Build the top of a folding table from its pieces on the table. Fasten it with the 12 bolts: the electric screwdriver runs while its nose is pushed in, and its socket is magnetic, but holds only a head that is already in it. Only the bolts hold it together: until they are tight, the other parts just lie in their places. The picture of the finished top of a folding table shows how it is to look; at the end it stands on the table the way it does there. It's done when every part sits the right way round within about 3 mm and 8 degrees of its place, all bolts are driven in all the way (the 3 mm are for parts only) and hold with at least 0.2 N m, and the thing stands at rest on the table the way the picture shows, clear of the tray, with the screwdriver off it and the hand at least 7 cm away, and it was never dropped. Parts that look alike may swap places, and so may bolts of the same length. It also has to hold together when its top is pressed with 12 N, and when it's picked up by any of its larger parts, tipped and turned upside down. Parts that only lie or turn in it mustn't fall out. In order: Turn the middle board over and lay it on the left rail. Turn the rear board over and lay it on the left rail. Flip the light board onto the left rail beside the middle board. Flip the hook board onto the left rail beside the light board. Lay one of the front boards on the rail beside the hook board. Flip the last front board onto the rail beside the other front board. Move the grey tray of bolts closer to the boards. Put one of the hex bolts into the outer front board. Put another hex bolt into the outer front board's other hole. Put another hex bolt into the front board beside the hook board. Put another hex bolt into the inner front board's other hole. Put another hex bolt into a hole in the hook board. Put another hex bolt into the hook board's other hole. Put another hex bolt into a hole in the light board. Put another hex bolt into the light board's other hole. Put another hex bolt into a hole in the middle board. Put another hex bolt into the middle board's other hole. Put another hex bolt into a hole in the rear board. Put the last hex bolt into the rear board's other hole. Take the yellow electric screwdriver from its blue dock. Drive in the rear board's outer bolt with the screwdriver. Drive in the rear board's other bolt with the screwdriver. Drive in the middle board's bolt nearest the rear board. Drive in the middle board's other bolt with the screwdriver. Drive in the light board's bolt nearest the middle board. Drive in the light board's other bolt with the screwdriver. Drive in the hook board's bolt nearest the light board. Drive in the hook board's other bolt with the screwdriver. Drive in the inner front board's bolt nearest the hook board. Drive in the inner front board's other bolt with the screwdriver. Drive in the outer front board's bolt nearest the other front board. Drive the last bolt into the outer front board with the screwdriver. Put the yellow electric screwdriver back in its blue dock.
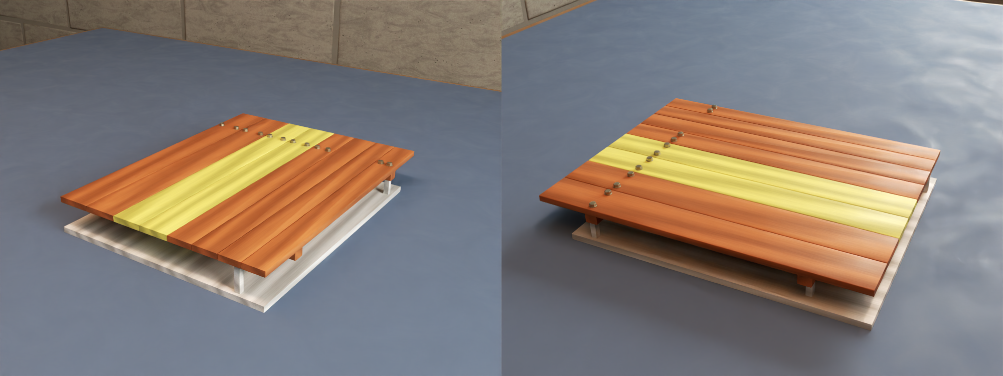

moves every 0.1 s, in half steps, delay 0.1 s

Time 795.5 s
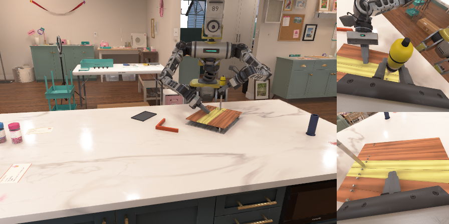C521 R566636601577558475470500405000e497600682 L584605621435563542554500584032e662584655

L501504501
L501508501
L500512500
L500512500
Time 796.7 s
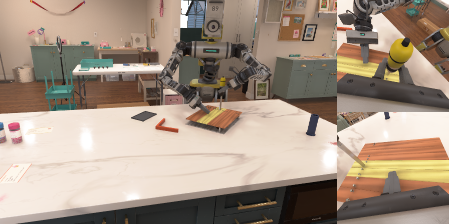C521 R566636601577558475470500405000e497600682 L584606621435563542554500584032e662584655

L500510500
L500512500
L500514500
hold
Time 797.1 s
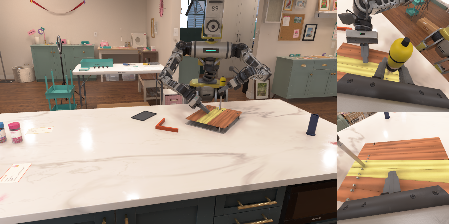C521 R566636601577558475470500405000e497600682 L584607621435563542554500584032e662584655

hold
hold
L497514500
hold
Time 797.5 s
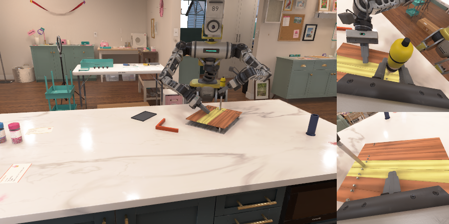C521 R566636601577558475470500405000e497600682 L584607621434563542554500584032e662584655

hold
L500514500
hold
hold
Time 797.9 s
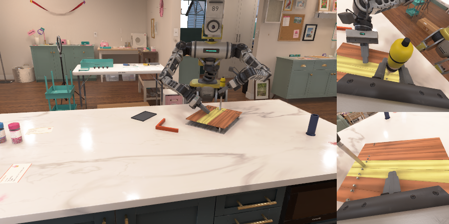C521 R566636601577558475470500405000e497600682 L584607621435563542554500584032e662584655

hold
hold
hold
L500514500
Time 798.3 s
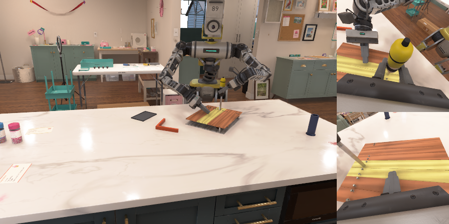C521 R566636601577558475470500405000e497600682 L584607621434563542554500584032e662584655

hold
L499514499
hold
hold
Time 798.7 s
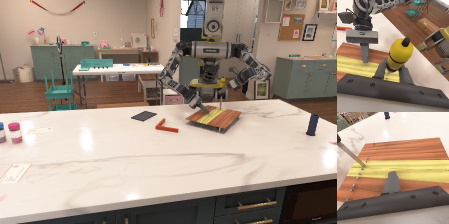C521 R566636601577558475470500405000e497600682 L584607621434563542554500584032e662585655

hold
hold
hold
hold
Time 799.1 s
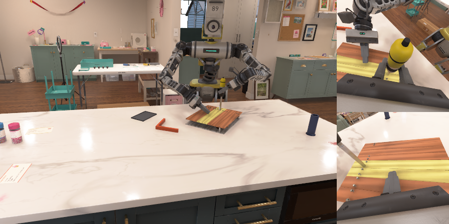C521 R566636601577558475470500405000e497600682 L584607621435563542554500584032e662585655

hold
hold
hold
hold
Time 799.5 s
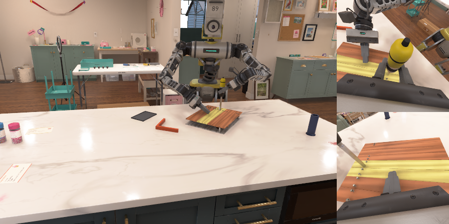C521 R566636601577558475470500405000e497600682 L584608621434563542553500585032e662585655

hold
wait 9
L499506501
L499498501
L500486500
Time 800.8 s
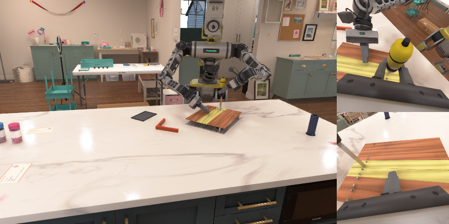C521 R566636601577558475470500405000e497600682 L584607621435563542554500584032e662585655

L499478499
L497474497
L495480497
L492490491
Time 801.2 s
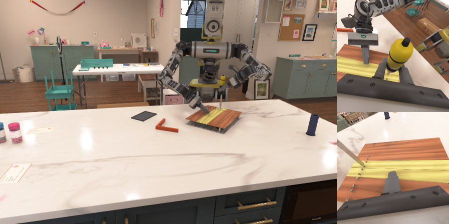C521 R566636601577558475470500405000e497600682 L584604621435563541554500584032e662583655

L492496488
L495500491
hold
hold
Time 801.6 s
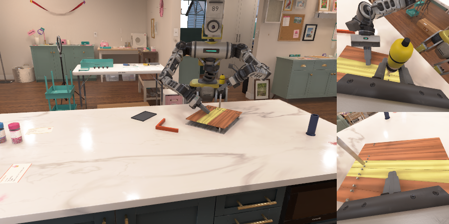C521 R566636601577558475470500405000e497600682 L582602619435563542554500584032e660582653

hold
hold
hold
hold
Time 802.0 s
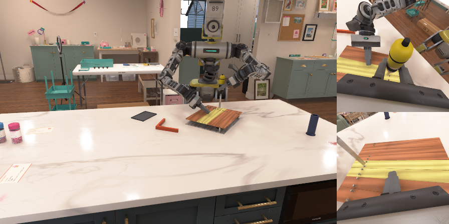C521 R566636601577558475470500405000e497600682 L582602619435563542554500584032e660582653

hold
hold
hold
hold
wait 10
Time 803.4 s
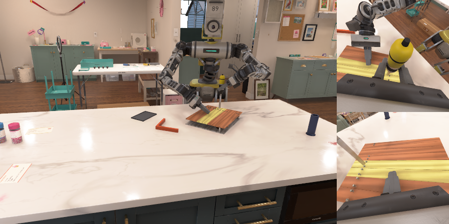C521 R566636601577558475470500405000e497600682 L582602619435563542554500584032e660582653

hold
hold
hold
hold
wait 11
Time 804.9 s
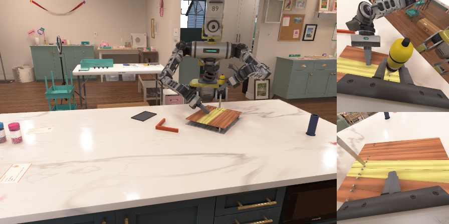C521 R566636601577558475470500405000e497600682 L582602619435563542554500584032e660582653

hold
hold
hold
hold
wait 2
